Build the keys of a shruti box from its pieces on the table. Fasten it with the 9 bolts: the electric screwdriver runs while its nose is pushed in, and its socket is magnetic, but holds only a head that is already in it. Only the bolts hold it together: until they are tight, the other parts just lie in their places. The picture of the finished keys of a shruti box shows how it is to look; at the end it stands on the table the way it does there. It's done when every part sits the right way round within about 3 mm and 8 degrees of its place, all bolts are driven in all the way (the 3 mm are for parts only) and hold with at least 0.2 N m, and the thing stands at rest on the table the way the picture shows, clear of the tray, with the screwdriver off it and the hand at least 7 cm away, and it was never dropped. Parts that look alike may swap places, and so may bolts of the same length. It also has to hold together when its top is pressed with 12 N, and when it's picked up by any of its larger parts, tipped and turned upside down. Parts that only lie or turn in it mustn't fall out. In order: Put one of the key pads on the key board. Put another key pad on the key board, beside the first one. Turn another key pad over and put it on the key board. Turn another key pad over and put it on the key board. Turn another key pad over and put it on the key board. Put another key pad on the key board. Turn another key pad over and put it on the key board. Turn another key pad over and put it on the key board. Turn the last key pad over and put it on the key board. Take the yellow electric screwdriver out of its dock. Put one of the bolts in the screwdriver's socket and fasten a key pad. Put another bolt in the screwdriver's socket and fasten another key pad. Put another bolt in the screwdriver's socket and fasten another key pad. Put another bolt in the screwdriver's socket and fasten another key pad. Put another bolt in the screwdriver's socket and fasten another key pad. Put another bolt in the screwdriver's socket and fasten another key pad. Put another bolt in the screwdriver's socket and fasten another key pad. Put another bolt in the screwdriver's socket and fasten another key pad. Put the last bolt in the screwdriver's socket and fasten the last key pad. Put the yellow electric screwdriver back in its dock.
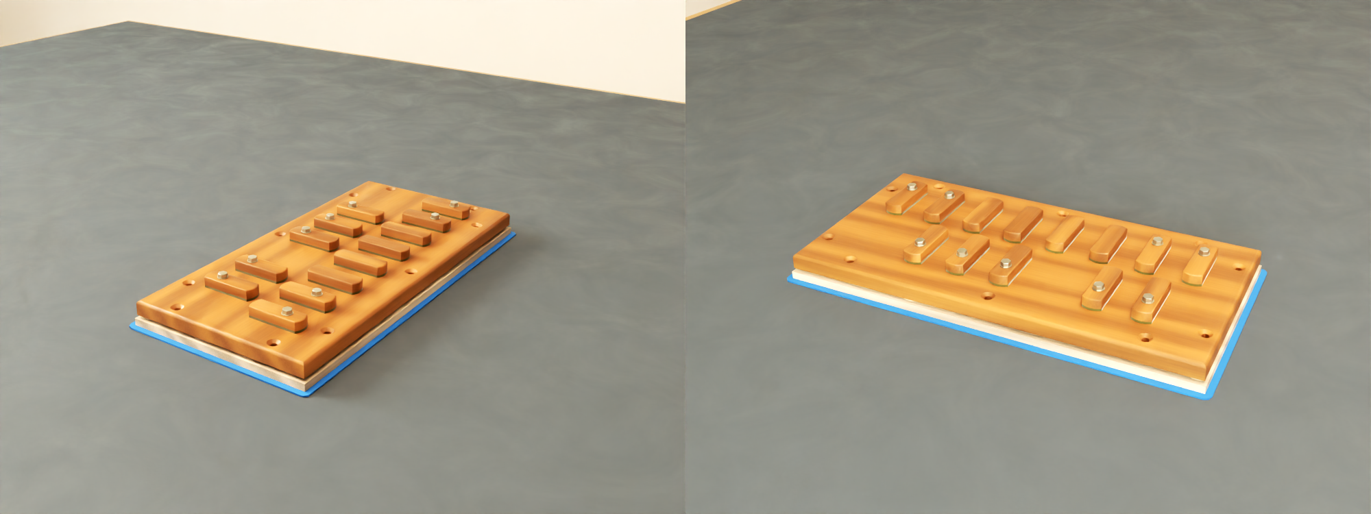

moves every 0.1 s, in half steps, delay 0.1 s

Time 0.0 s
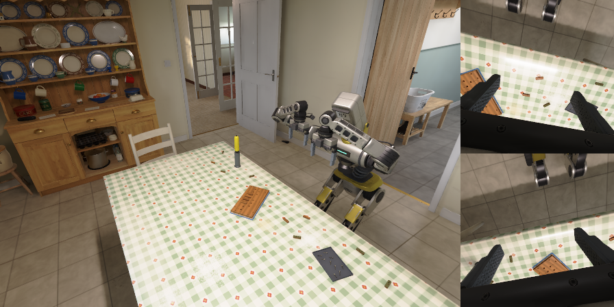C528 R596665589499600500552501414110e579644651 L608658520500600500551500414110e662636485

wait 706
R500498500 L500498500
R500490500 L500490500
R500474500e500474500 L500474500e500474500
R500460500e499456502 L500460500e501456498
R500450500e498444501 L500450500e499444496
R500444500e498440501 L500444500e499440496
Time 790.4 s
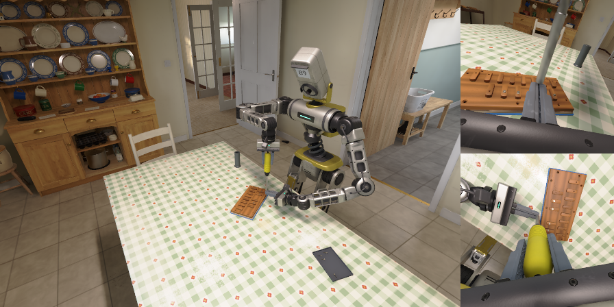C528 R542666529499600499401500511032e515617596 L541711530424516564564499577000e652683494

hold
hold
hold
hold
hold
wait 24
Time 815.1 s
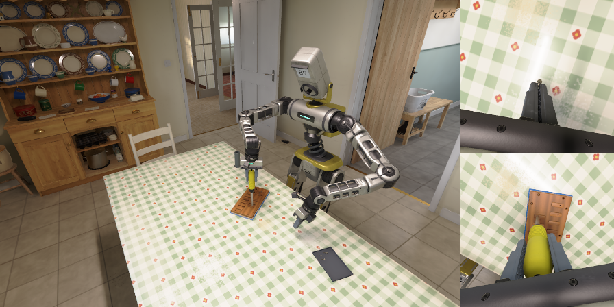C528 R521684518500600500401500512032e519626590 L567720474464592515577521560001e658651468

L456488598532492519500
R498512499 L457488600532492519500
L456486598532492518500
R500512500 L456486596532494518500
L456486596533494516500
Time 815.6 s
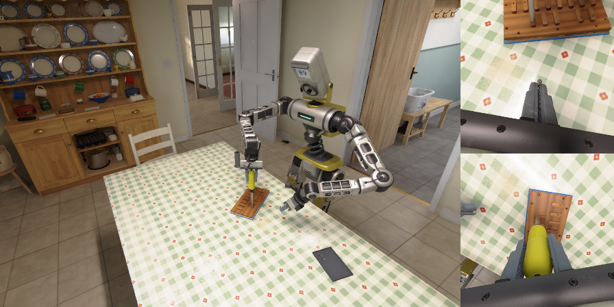C528 R521684518500600500401500512032e519626590 L555716501447576537569514571001e656659472

R500514500 L455486593533494516500
L457488594531496515500
L460488589529496515500
L469490566524498511500
L478492540515498506500
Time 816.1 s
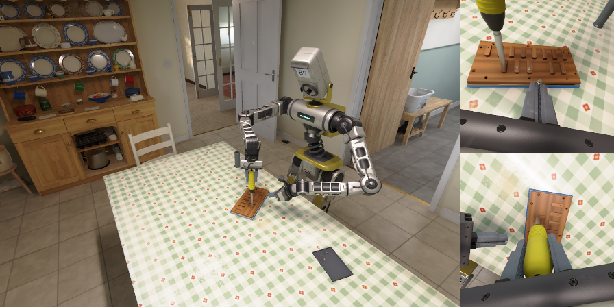C528 R521684518500600500401500512032e519626590 L544712526436555553564502576001e650671480

L489498518508500502500
R500514500 L496500505
L501500498500500500500
L501500498
hold
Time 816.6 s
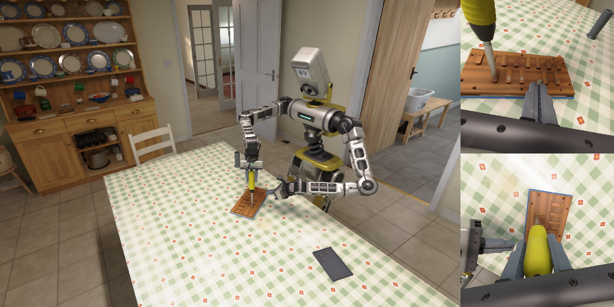C528 R521684518500600500401500512032e519626590 L542712529434551555564499577001e648674482

hold
hold
hold
R500514500
hold
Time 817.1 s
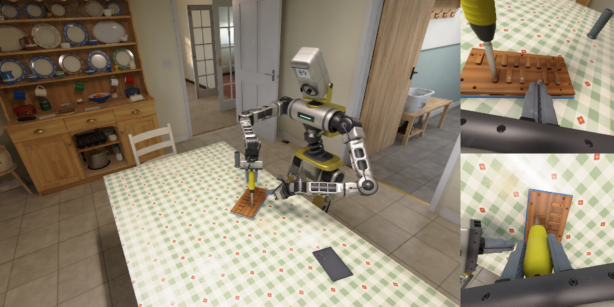C528 R521684518500600500401500512032e519626590 L542712529434551555564499577001e648674482

hold
hold
R500514500
hold
hold
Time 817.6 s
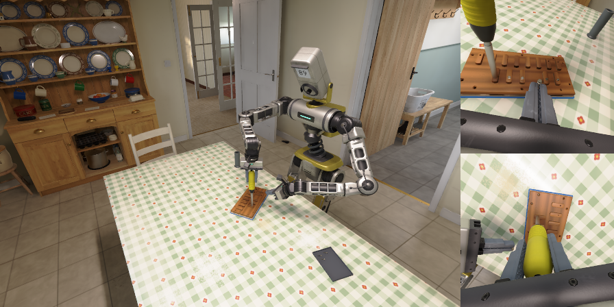C528 R521685518500600500401500512032e519626590 L542712529434551555564499577001e648674482

hold
hold
hold
hold
hold
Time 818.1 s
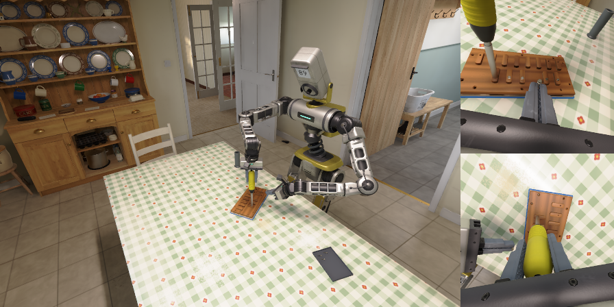C528 R521685518500600500401500512032e519626590 L542712529434551555564499577001e648674482

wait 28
R500506500
R500496500
R501482502
R501470502
R507452504
R518442509
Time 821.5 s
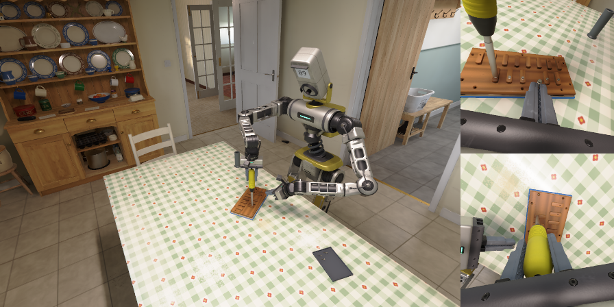C528 R521681518500600499401500512032e518625591 L542712529434551555564499577001e648674482

R534438518
R554438530
R566438538
R570438539
R561452534
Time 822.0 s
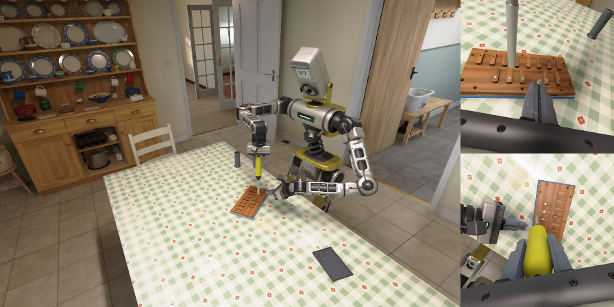C528 R532665524500600499401500512032e516617595 L542712529434551555564499577001e648673482

R546472528
R531494517
R514512508
R503518503
R500510500
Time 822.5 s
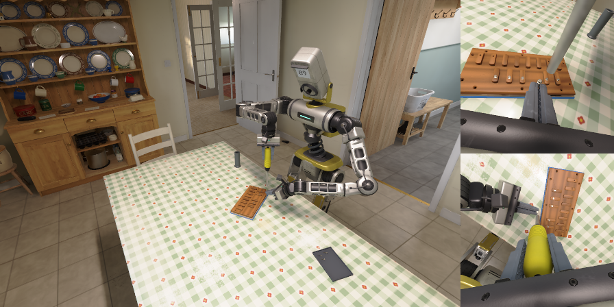C528 R543660531500600499401500512032e515614597 L542712529434551555564499577001e648674482

hold
hold
hold
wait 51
R498500499500504500500
R497504495500512500500
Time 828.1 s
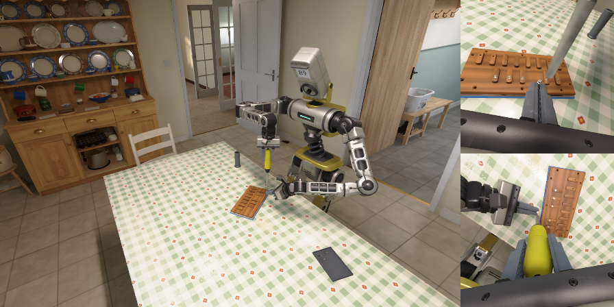C528 R543662531500600499401500512032e515615597 L542712529434551555564499577001e648674482

R496508491500520500500
R497508489500524500500
R498508491500522500500
R497506495500512500500
R499504498
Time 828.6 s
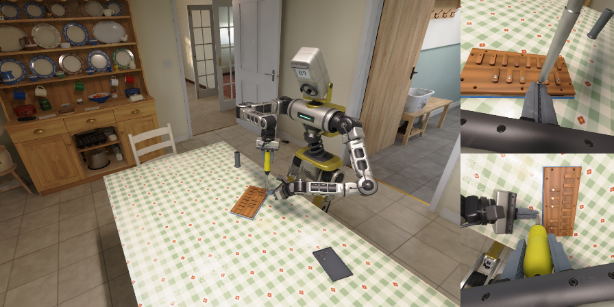C528 R542664529500600499404500528032e516616595 L542712529434551555564499577001e648674482

R498502499
R498502499500502500500
R498500499500508500500e500492500
R498500499500514500500 L500498500
R500500500500514500500
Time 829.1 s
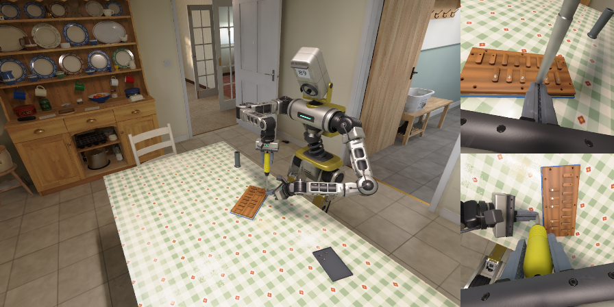C528 R541665528500600499405500532032e516616595 L542712529435552555564499577001e648673483

R502500501500514500500
R504498501500514500500
R504498501500516500500
R501498504500516500500
R497498503500514500500
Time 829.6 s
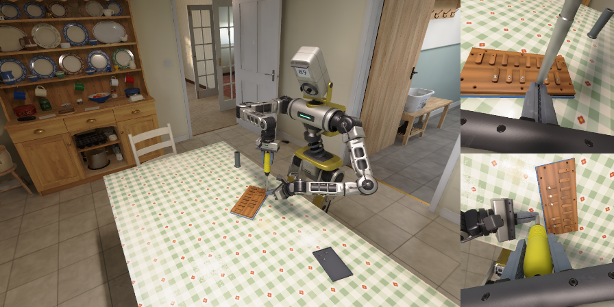C528 R542665528500600499411500545032e516615595 L542712529435552555564499577001e648673483

R495498503500514500500
R496500499500506500500
R499498498502484501500
R501498498502466501500
R502498499499456502500
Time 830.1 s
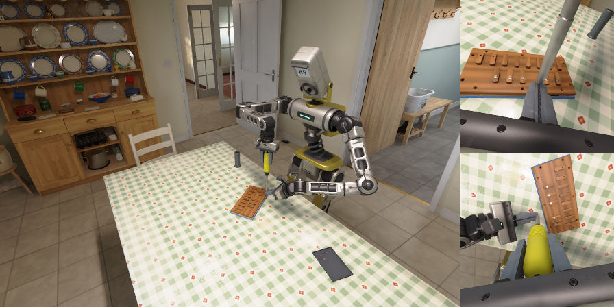C528 R541665528500600499413501549032e516615596 L542712529434551555564499577001e648673483

R502500501499462502500
R502500501500486500500
R500500500500504500500
R500500500
hold
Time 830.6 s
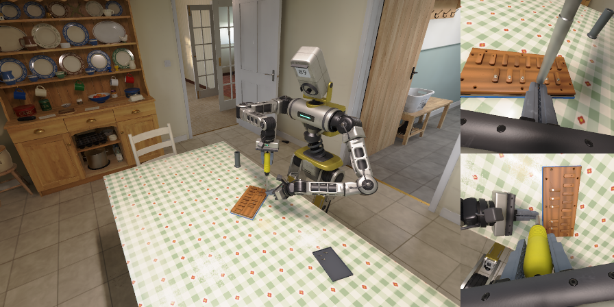C528 R542665528500600499404500529032e516616595 L542712529435552555564499577001e648673483

hold
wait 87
R500498500500504500500
R500498500500510500500
R500500500500516500500
R500500500500518500500
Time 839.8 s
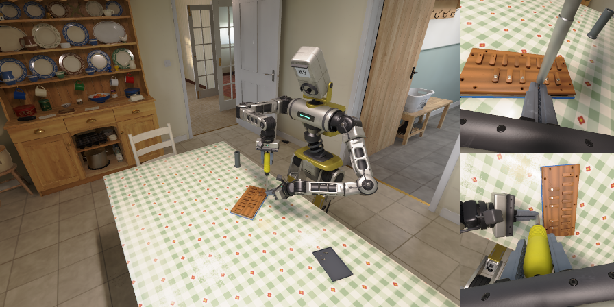C528 R541665528500600499406500533032e516616595 L542712529435552555564499577001e648673483

R500498500500518500500
R500498500500518500500
R500496500500518500500
R500496500500518500500
R499496502500520500500
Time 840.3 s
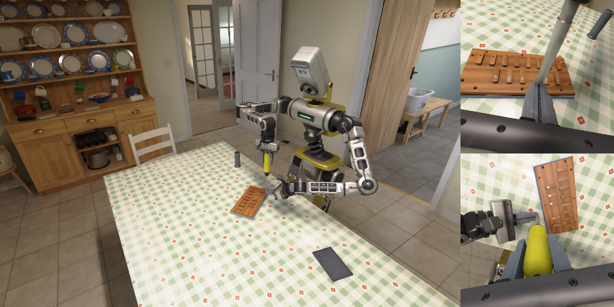C528 R541665528500600500412500548032e516615595 L542712529434551555564499577001e648673483

R499498502500520500500
R500498500500512500500
R500496500500494500500
R502496499500480500500
R500498500500474500500
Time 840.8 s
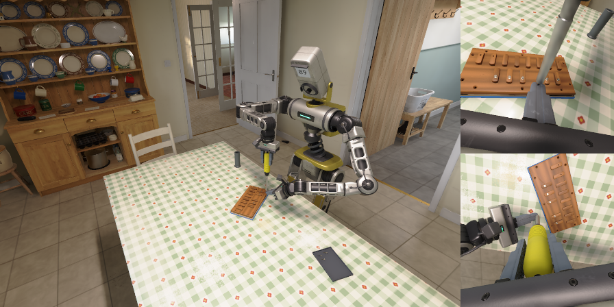C528 R541665528500600500419500559032e516615595 L542712529434551555564499577000e648673483

R500500500500474500500
R500500500500480500500
R500500500
R500502500500502500500
R500502500500508500500
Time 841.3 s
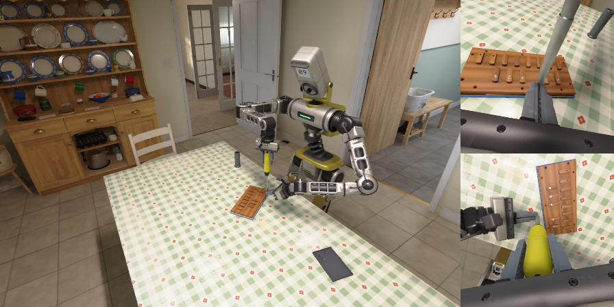C528 R541665528500600500409500541032e516616595 L542712529435552555564499577001e648673483

hold
hold
R500500500499502502500
hold
hold
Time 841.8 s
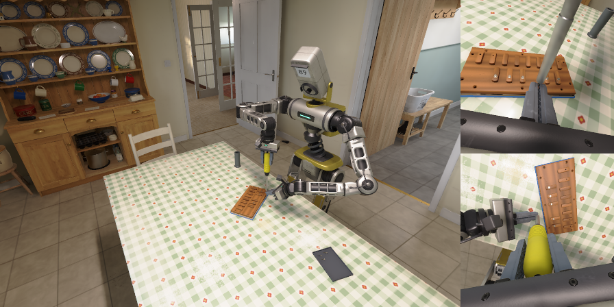C528 R541665528500600500410500544032e516616595 L542712529435552555564499577001e648673483

hold
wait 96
L500498500500500500515
L500498500500500500513
R500500500 L502502501
hold
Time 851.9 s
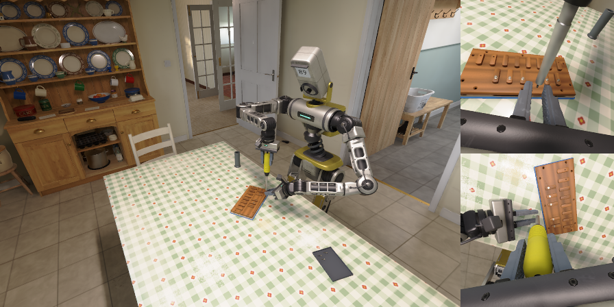C528 R541665528499600499411500545032e516616595 L542712529434552555564499577016e648673483

L502500499
L511494491
R499498502 L520486481503498497500
R494500513 L529488463513486483500
R486506527 L532496447526472468500
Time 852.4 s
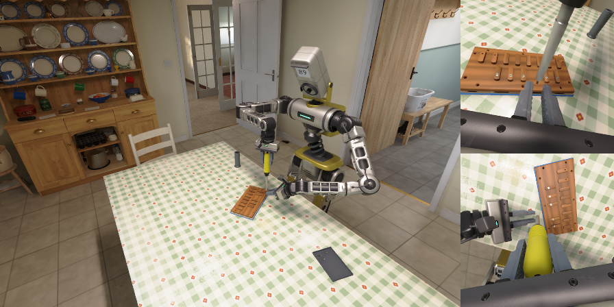C528 R541665528499600499411500545032e516616595 L544710527435552555564498577014e650671481

R473512553 L533504436535458456500
R464518575 L532510432539450449500
R458520588 L532510430539448449500
R456520589 L534508431541446449500
R458522584 L535508429541442451500
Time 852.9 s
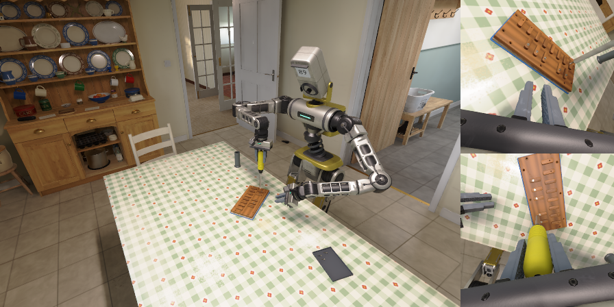C528 R534670544499600499411500545032e510618612 L553711510438562548521454586014e658663476

R464526577 L533510428538440453500
R476526554 L531510428538438455500
R489524526 L531510428537436457500
R496516507 L530510430537436458500
L528508431534434460500
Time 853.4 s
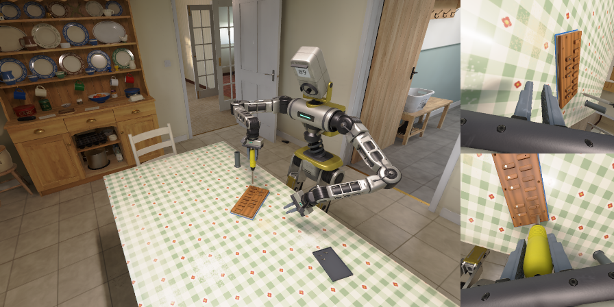C528 R525677560499600499411500545032e508622630 L562714490442572538452432556014e664655473

R500498500 L530504432534432460500
L532502430533430464500
L533504428533428466500
L533506426530428467500
L531506428530426469500
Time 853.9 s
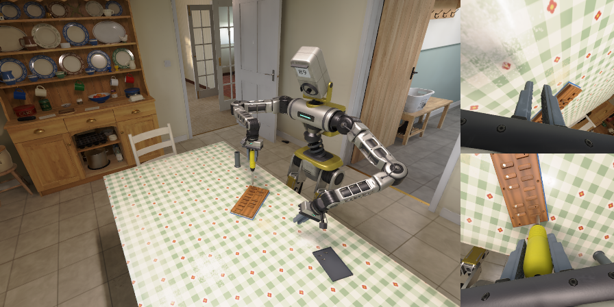C528 R525677561499600499411500545032e508623630 L571715471449581527414449490014e666649470

L531508428527424470500
L532508430527424472500
L534508431526424476500
L535506429523422477500
L532506430521422479500
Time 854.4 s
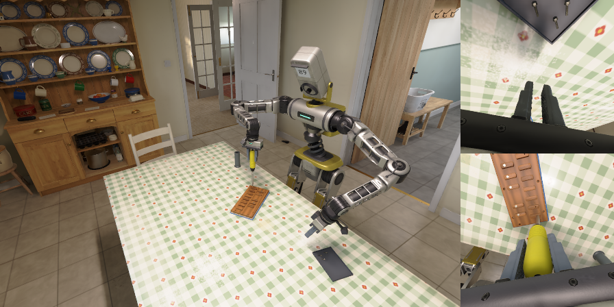C528 R525677560499600499411500545032e508623630 L580717452456589516436482425014e667645469

L527514443517432484500
L518526457513450489500
L511534474508470494500
L505536489503488497500
L502526499
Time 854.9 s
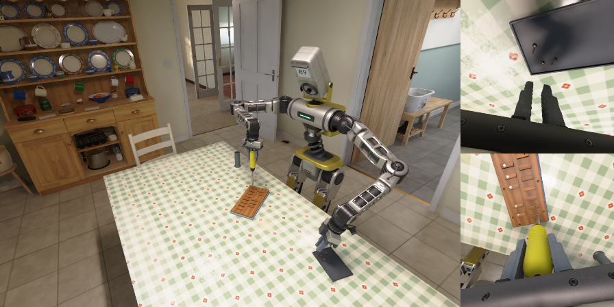C528 R525677560499600499411500545032e508623630 L586722439462592507483501402014e665647469

hold
hold
hold
hold
hold
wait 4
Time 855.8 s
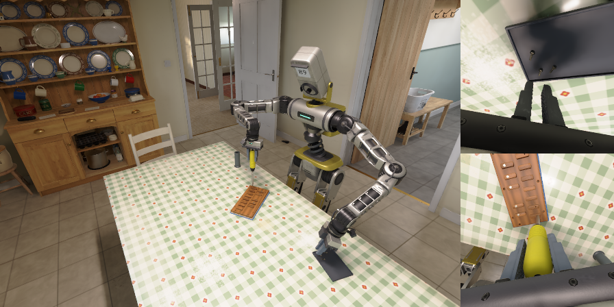C528 R525677560499600499411500545032e508623630 L586726439463593507484501401014e664648469

hold
hold
hold
hold
hold
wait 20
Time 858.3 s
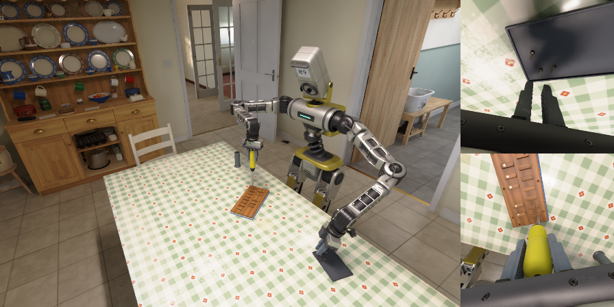C528 R525677560499600499411500545032e508623630 L586726438463593507484501401014e664648469

hold
hold
hold
hold
hold
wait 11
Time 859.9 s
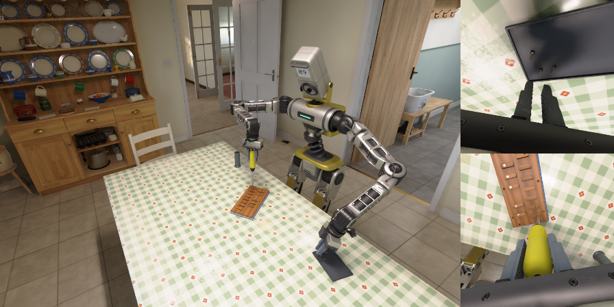C528 R525677560499600499411500545032e508623630 L586726438463593507484501401014e664648469

hold
hold
hold
hold
hold
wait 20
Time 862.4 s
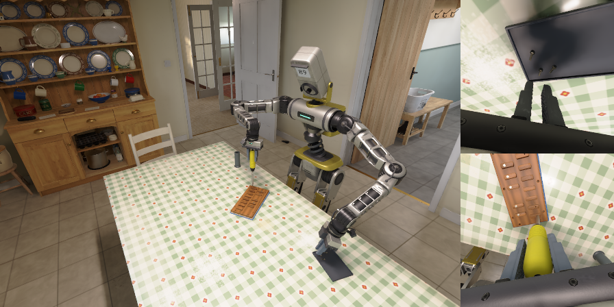C528 R525677560499600499411500545032e508623630 L586726438463593507484501401014e664648469

hold
hold
hold
hold
hold
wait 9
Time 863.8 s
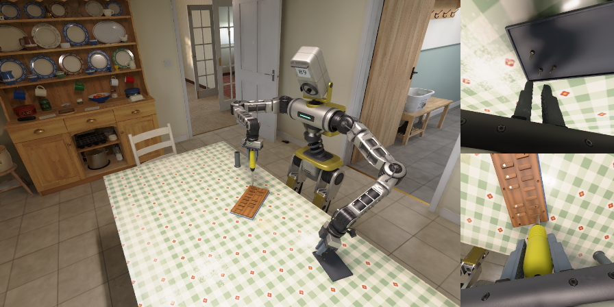C528 R525677560499600499411500545032e508623630 L586726438463593507484501401014e664648469

hold
hold
hold
hold
hold
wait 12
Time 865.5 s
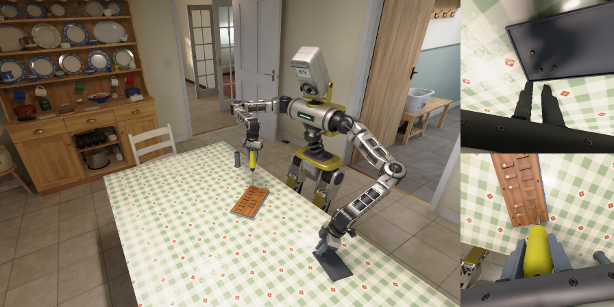C528 R525677560499600499411500545032e508623630 L586726438463593507484501401014e664648469

hold
hold
hold
hold
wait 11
L500500500500500500494
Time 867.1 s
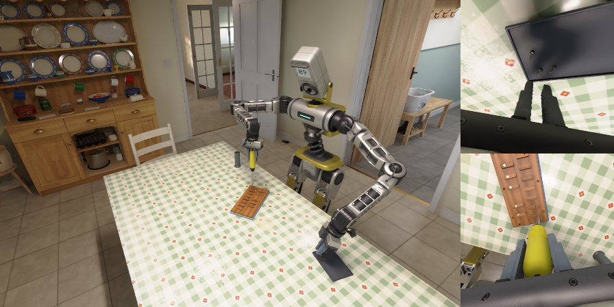C528 R525677560499600499411500545032e508623630 L586726438463593507484501401014e664648469

R502506501 L502510501
R504514501 L502524499
R504512501 L502524499
R502504501 L502514501
L500508500
